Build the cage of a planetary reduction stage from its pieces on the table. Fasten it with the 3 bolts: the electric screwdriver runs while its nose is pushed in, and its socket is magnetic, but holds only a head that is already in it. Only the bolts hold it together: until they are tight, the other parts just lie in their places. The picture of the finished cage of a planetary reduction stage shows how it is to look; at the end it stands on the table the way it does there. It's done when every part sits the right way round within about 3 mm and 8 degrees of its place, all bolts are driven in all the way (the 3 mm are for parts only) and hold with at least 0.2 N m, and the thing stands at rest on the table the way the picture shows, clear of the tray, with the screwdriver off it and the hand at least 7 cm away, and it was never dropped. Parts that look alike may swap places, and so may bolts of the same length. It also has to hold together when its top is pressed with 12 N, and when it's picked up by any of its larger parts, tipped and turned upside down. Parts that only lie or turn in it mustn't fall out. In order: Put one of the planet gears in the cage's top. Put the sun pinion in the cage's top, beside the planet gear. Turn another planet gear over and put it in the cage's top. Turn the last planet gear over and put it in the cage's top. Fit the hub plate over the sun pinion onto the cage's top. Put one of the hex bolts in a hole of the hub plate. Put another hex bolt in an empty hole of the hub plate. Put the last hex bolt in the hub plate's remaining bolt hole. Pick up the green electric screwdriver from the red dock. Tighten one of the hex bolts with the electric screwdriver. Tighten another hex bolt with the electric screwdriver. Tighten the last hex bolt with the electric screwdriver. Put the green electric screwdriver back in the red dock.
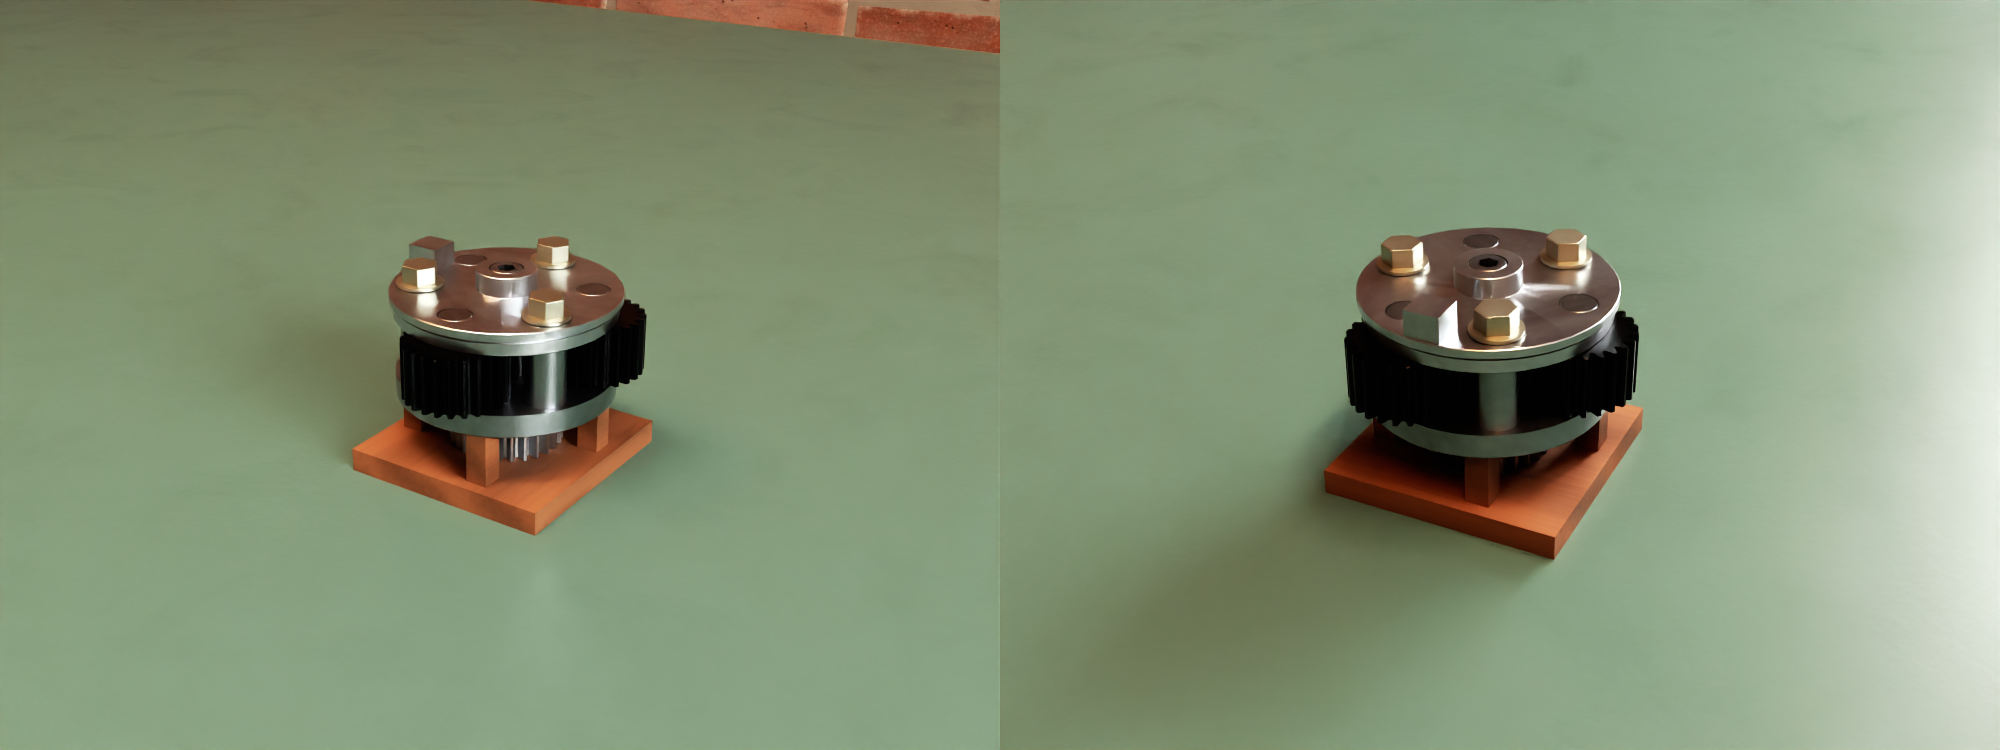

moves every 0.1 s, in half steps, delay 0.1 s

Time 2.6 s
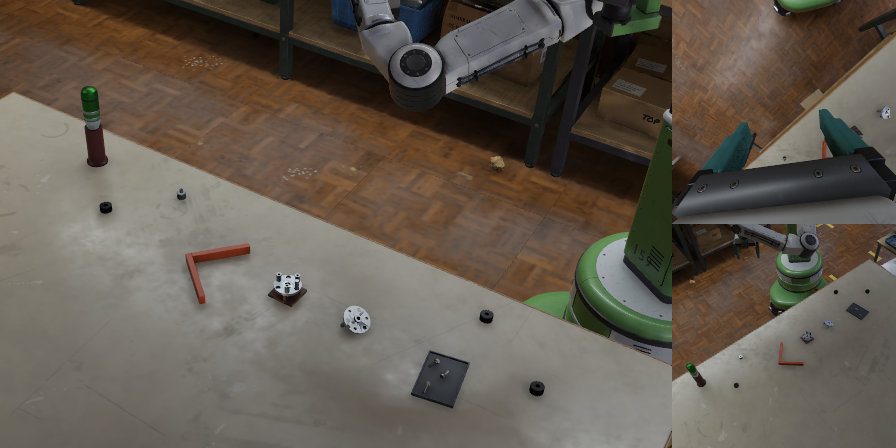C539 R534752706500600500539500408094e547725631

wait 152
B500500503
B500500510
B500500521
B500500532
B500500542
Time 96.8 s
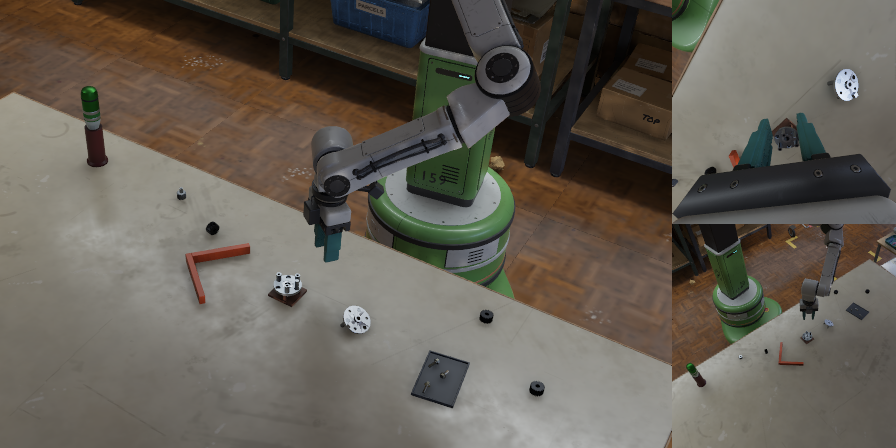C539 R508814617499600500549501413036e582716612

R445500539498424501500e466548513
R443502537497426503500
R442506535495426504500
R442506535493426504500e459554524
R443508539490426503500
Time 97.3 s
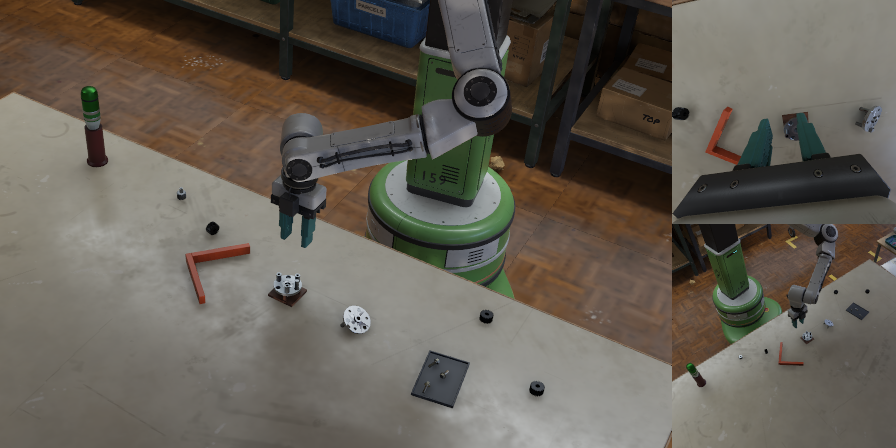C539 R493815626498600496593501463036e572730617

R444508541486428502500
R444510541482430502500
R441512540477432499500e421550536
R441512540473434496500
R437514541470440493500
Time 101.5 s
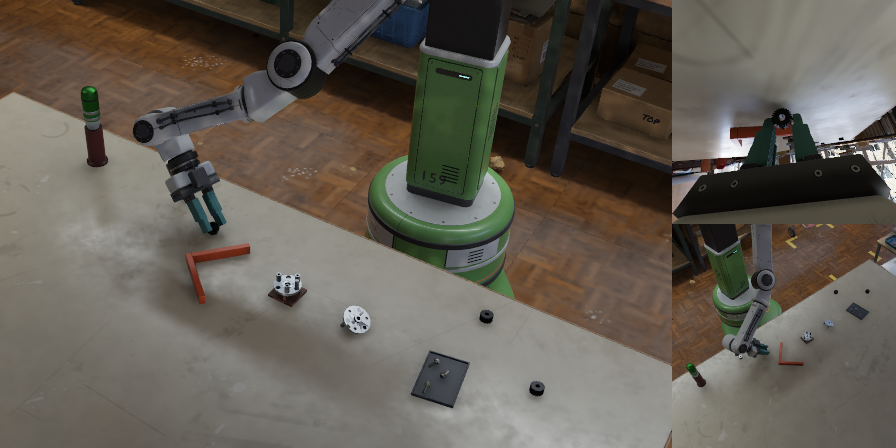C539 R454833653546571447575500566025e494744667

hold
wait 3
R500496500
R500492500
R500490500
R503488501
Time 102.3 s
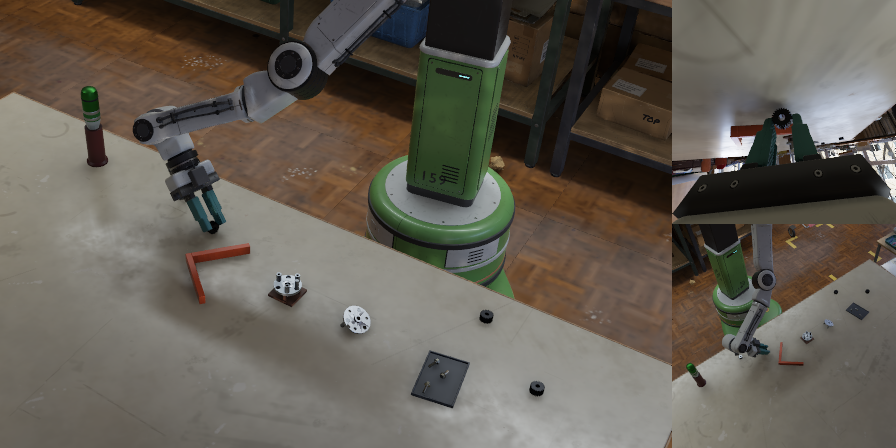C539 R454832653546571447575500566025e495745666

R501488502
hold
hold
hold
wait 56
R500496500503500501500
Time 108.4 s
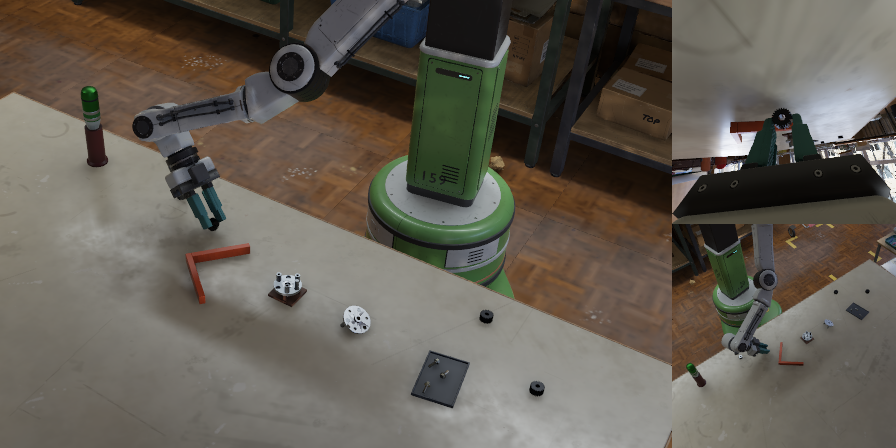C539 R454830653546571447575500566025e496745664

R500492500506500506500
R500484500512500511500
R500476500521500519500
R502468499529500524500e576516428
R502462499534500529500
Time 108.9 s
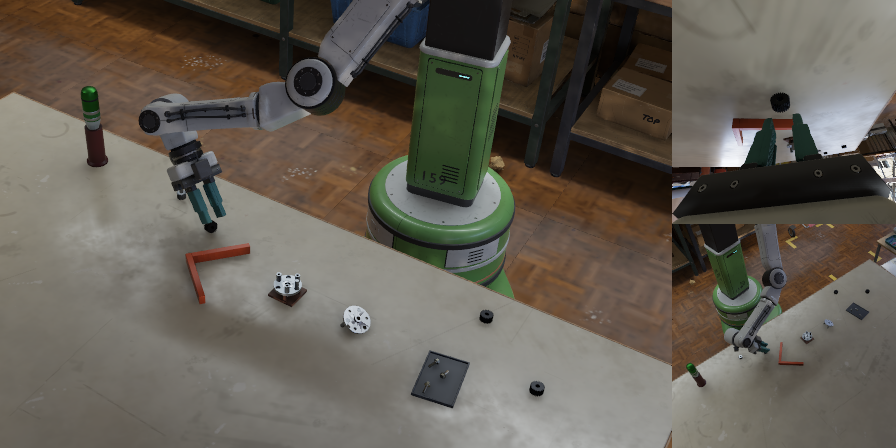C539 R454825653536584458575501566025e508748652

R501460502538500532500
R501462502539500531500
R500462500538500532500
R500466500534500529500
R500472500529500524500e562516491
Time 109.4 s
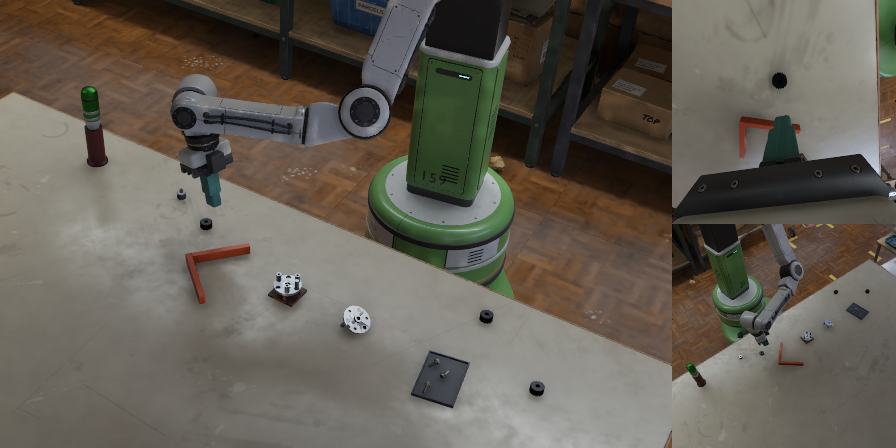C539 R454815653509599489576500566000e531754643

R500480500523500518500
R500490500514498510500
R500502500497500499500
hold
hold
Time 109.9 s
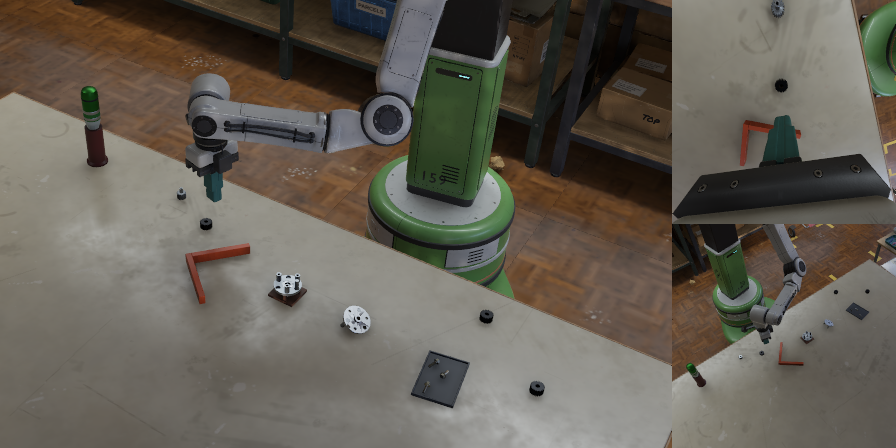C539 R454813653502600497576501565000e535755643

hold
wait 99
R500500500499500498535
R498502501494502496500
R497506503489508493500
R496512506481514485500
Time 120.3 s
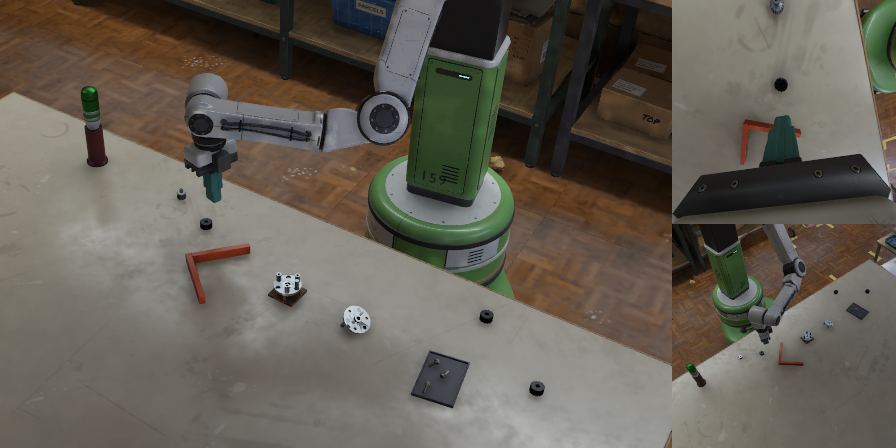C539 R454814653504600494576501565005e533754642

R494518508472520479500
R491522511465526476500
R491526511458530474500
R489528512454530475500e416476533
R490530514453530479500
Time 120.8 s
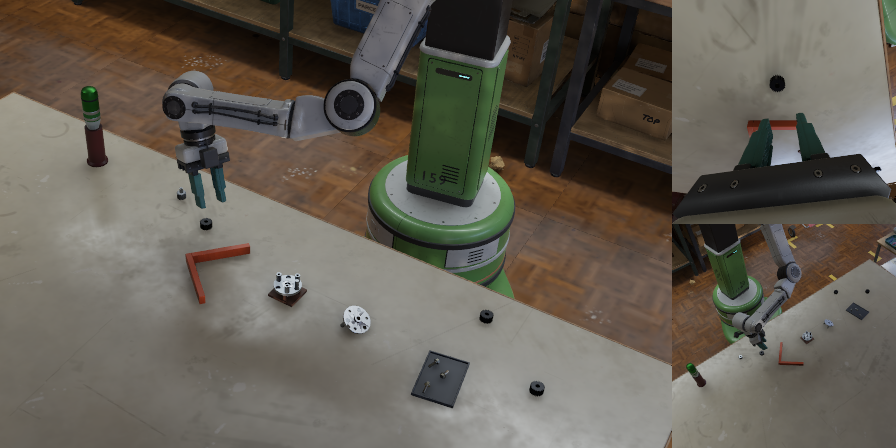C539 R452820655519591463589500547035e514749647

R492534513454530481500
R492536513455528483500
R493536511461524489500
R492534507470518493500
R495530504482512497500
